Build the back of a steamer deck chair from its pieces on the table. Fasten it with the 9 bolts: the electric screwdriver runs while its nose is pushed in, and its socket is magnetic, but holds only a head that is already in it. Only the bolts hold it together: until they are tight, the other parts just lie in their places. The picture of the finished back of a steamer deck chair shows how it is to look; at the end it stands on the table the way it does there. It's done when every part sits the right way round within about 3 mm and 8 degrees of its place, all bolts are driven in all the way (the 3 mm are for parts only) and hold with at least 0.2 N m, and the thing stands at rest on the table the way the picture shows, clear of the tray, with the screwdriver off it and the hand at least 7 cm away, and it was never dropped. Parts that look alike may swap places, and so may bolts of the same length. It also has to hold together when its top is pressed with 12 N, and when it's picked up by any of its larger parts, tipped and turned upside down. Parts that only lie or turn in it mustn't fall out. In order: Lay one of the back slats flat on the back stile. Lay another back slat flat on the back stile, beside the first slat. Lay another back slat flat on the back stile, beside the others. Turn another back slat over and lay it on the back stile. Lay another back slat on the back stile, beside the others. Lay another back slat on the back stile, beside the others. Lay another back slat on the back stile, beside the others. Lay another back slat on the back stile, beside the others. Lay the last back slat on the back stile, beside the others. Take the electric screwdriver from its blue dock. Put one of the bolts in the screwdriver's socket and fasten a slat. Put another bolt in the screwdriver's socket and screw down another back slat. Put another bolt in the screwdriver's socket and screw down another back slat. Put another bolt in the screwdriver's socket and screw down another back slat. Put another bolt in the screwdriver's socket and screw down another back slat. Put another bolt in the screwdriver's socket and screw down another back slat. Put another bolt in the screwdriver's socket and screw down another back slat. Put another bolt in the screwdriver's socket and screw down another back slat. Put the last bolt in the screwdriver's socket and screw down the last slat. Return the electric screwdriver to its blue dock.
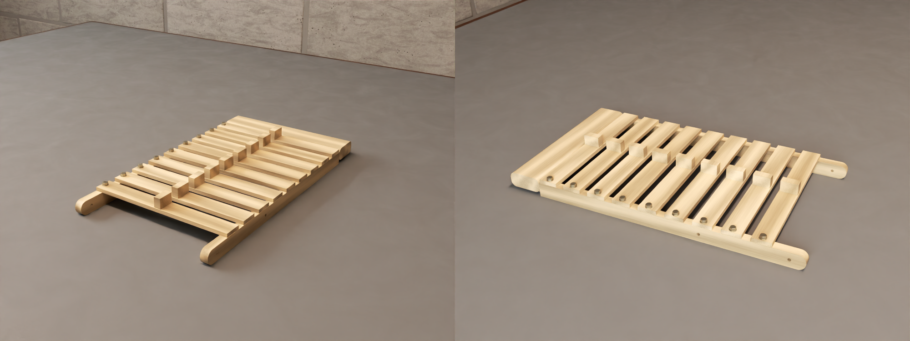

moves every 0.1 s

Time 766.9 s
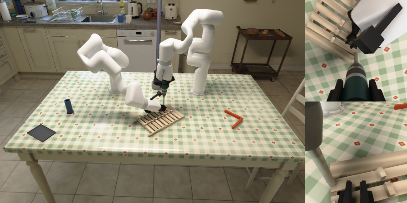C534 R518708544579549537542500409011e409606564 L519671554500600500405500532034e594578624

hold
L502501501
hold
L502501502
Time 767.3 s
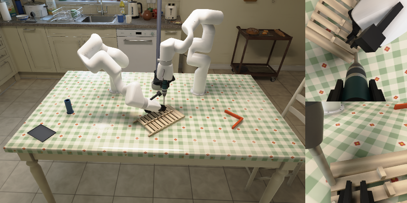C534 R518708544579549537542500409011e409606564 L520671554500600499405500532034e594578625

hold
L500500500
L499500499
L498500499
